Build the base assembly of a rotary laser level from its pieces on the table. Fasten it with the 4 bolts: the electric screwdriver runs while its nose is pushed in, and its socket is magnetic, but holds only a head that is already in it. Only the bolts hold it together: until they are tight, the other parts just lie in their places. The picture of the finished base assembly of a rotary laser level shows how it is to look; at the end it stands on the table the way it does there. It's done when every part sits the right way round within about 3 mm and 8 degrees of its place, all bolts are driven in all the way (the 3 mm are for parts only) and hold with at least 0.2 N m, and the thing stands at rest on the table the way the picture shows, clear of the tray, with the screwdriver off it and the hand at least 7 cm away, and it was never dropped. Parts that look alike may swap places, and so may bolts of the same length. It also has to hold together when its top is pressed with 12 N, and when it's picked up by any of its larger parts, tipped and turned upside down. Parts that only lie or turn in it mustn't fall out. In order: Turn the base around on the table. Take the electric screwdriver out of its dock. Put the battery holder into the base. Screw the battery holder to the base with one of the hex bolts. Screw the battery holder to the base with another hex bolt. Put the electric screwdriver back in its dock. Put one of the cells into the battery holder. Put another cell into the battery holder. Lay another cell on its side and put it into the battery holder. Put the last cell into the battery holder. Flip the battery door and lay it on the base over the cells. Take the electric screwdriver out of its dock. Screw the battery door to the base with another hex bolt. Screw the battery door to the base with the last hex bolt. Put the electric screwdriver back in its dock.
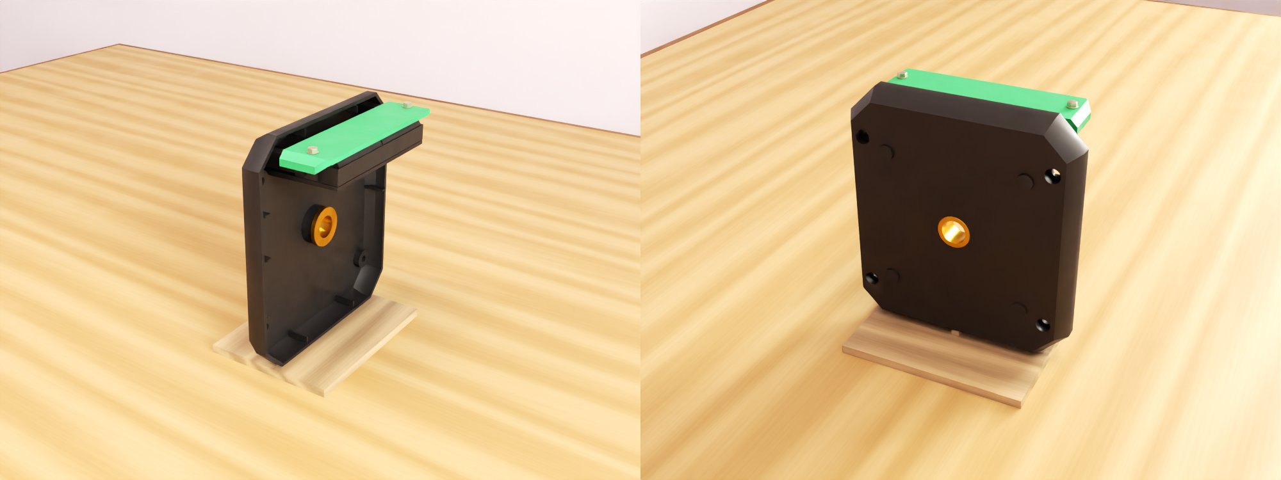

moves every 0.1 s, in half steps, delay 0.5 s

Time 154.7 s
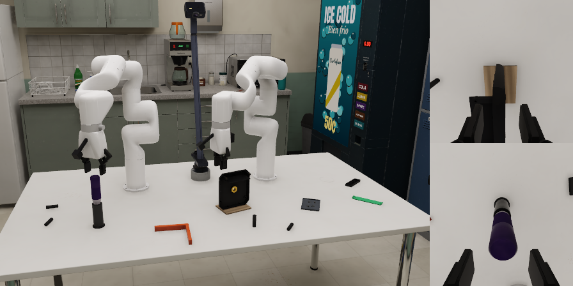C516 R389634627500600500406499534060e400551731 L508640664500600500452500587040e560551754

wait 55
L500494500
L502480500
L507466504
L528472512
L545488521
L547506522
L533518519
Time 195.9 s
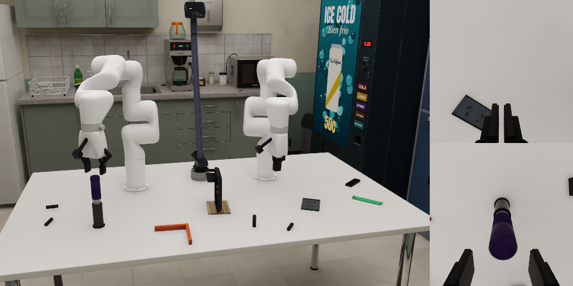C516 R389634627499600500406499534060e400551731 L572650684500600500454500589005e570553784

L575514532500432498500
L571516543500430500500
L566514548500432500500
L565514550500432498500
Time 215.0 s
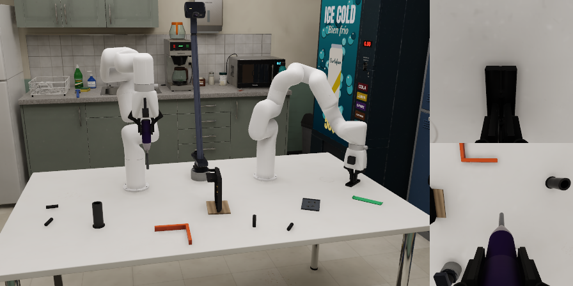C516 R435601650500600500402500482036e394554747 L674687745500600500575501433005e596558750

hold
hold
hold
hold
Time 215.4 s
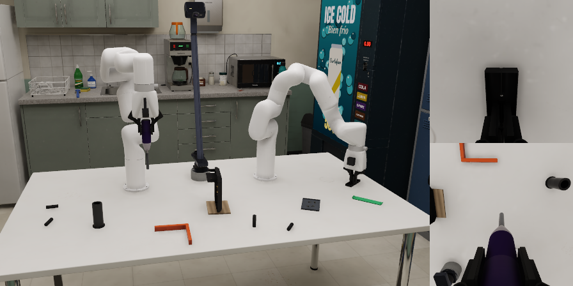C516 R435601650500600500402500482036e394554747 L674687745500600500574500433004e596558750

hold
hold
hold
hold
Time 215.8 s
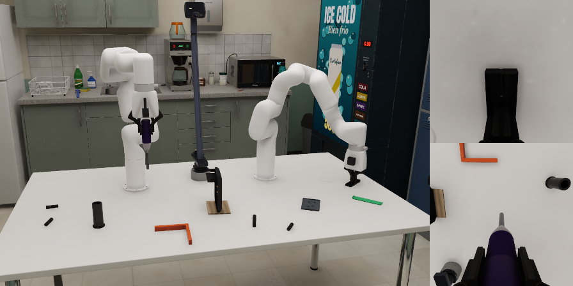C516 R435601650500600500402500482036e394554747 L674687745500600500574500433000e596558750

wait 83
L498494500
L495472497500504500500
L486456489500514500500
L467460473500536500500
L443472458502558500500
L433476450502568500500
L426474444500572500500
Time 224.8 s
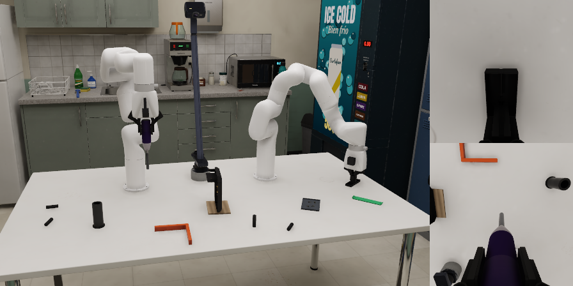C516 R435601650500600500402500482036e394554747 L674686745500600500574500433000e594557751

L425476448500570502500
L429476449500570502500
L427478447500572502500
L427478447500574500500
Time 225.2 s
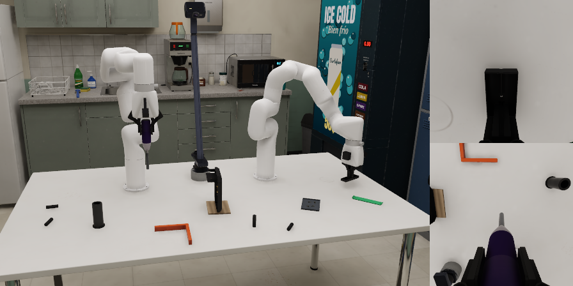C516 R435601650500600500402500482036e394554747 L667678739500600501555500417000e586553756

L429478449502574500500
L431478449502570502500
L426478444500572502500
L425478446500572502500
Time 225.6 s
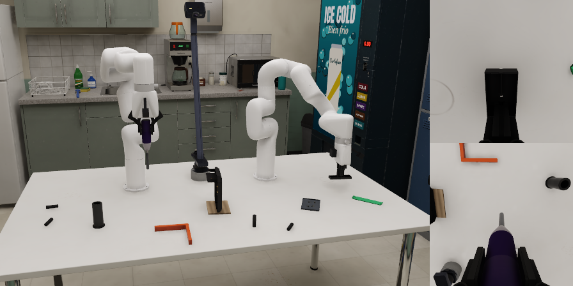C516 R435601650500600500402500482036e394554747 L651673728501600500504500400000e574550764

L426474444500572502500
L427476447500570502500
L427476447500572500500
L425478446502574500500
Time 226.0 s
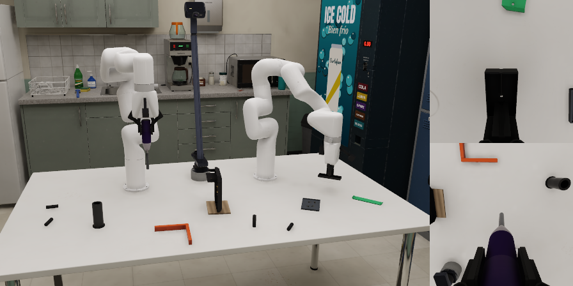C516 R435601650500600500402500482036e394554747 L635668716501600501450501413000e566550772

L429478449500570502500
L424478452500570502500
L421474457500572502500
L415474466502572502500
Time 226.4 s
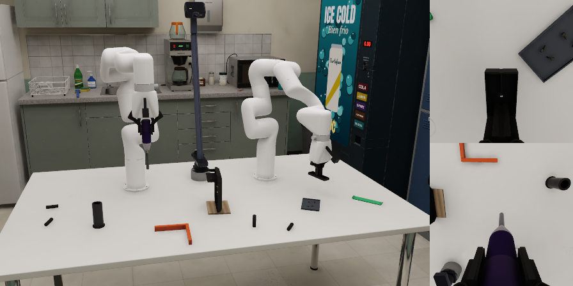C516 R435601650500600500402500482036e394554747 L619663704501600500412501452000e562552779

L413474474500572502500
L411474478500572500500
L408476481500572500500
L406478483502572502500
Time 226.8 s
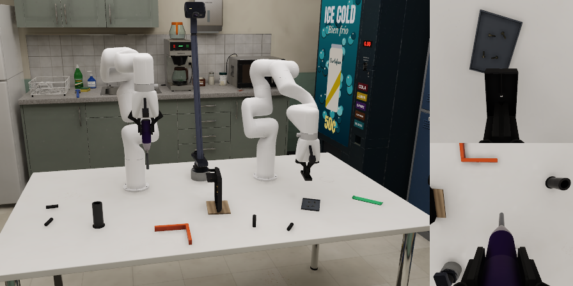C516 R435601650500600500402500482036e394554747 L602658693501600500400501506000e564552782

L409478484502570502500
L412476482502572502500
L416476481500572500500
L415476477500572502500
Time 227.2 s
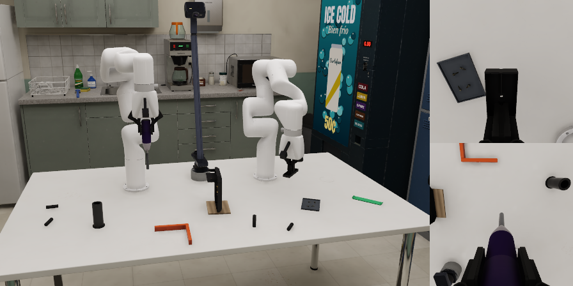C516 R435601650500600500402500482036e394554747 L581652686502600500423501564000e567553786

L413478478500572502500
L410480480502572500500
L412480482500570500500
L410480482500572500500
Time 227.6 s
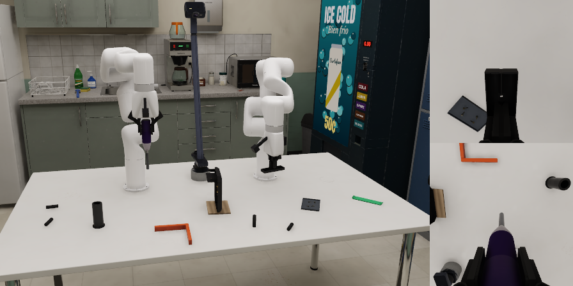C516 R435601650500600500402500482036e394554747 L563647683501600500461500592000e570553784

L410480482500572500500
L409484484502572500500
L412488482502572502500
L414494483500572502500
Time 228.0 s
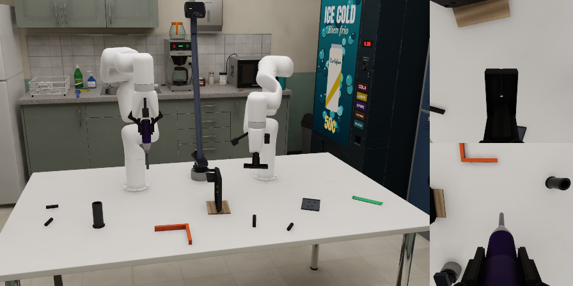C516 R435601650500600500402500482036e394554747 L544642678501600500515500599000e571551777

L416498483500570502500
L418500483500566500500
L430504484500556500500
L443514489500546502500
